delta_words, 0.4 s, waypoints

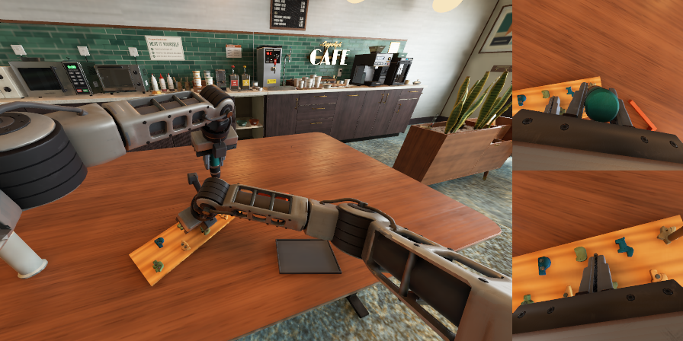R -188 405 384, -47 80 38, 64 0 77, 2. L -130 259 486, -21 90 38, 86 -1 50, 32. Base. Head -10 31. Camera 428, 0 51 86, 100 0 0

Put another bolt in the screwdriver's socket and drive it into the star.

R right 2 down 12 near 2 tipnear 1 tipright 1 open 2 L down 9 away 2 tipaway 0 close 10 B500500500 E498500
